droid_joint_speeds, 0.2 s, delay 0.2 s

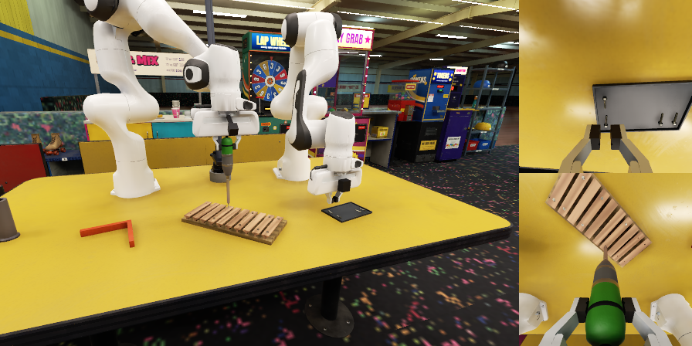R joints 27 -9 19 143 5 46 42, 372 -32 238, -2 0 -100, 1 -100 0, 36. L joints 20 15 -10 152 10 14 9, 470 307 57, 0 0 -100, -16 99 0, 11. Camera 1155 -174 401, -91 29 -30, 30 95 1

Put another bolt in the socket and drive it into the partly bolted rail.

[0.00, -0.01, 0.00, 0.01, 0.00, 0.00, 0.00, 1.00, 0.00, 0.00, 0.00, 0.00, 0.00, 0.00, 0.00, 0.86]
